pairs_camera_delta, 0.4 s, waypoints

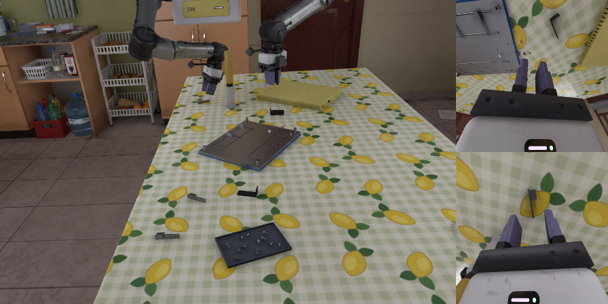R -89 -274 1635, -26 91 32, -40 -40 82, 44. L 164 -264 1351, 5 88 46, 76 -34 55, 18. Base. Camera 571, -6 -88 -47

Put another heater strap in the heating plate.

R: position x=+0 y=+4 z=+2 | L: position x=+0 y=+0 z=+0 | base forward=+0 left=+0 turn_left=+0.0
